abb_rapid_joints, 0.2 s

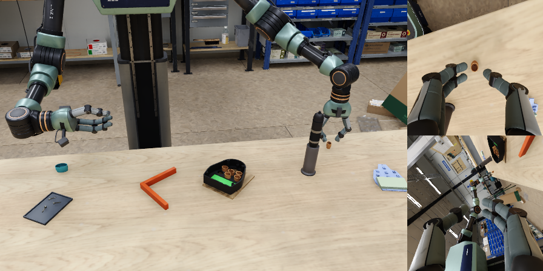R joints 8 13 72 103 -94 111, 453 -105 217, 0 100 0, -50 0 -87, 24, tips 0 -21 146, 12 20 146, -12 20 147. L joints 17 47 42 47 -73 -143, 394 657 48, 0 0 -100, 32 95 0, 28, tips 0 23 146, 12 -22 146, -12 -22 147. Torso joints 811. Base. Camera 1406 46 720, -84 12 -52, 14 99 0
T_ROB_R: MoveAbsJ [8.3,13.3,72.2,102.8,-94.0,110.8], vmax, fine, tool0;
T_ROB_R: g_MoveTo 23.6;
T_ROB_R: Set_thumb [0.0,-20.8,145.7];
T_ROB_R: Set_index [11.5,19.9,146.5];
T_ROB_R: Set_middle [-11.5,19.8,146.7];
T_ROB_L: MoveAbsJ [16.9,46.5,41.7,46.7,-72.7,-143.2], vmax, fine, tool0;
T_ROB_L: g_MoveTo 28.2;
T_ROB_L: Set_thumb [0.0,23.4,145.9];
T_ROB_L: Set_index [11.5,-21.7,146.5];
T_ROB_L: Set_middle [-11.5,-22.1,146.6];
Set_torso [810.8];
Set_base [0.0,0.0,0.0];

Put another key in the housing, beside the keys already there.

T_ROB_R: Set_thumb [0.0,-21.5,145.8];
T_ROB_R: Set_index [11.5,20.2,147.0];
T_ROB_R: Set_middle [-11.5,20.2,146.5];
T_ROB_L: MoveAbsJ [19.3,44.9,37.2,44.2,-70.7,-144.5], vmax, fine, tool0;
T_ROB_L: g_MoveTo 28.4;
T_ROB_L: Set_thumb [0.0,23.5,145.8];
T_ROB_L: Set_index [11.5,-21.2,146.4];
T_ROB_L: Set_middle [-11.5,-22.2,146.5];
